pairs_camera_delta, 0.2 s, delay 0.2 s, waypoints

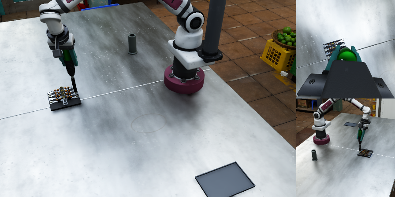R -294 -135 1075, 1 50 86, 100 -2 0, 31. Camera 728, 0 -77 -63

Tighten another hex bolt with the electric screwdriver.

position x=+0 y=+0 z=+0 rotation rx=-0.5 ry=-9.5 rz=-7.5 grip=-31
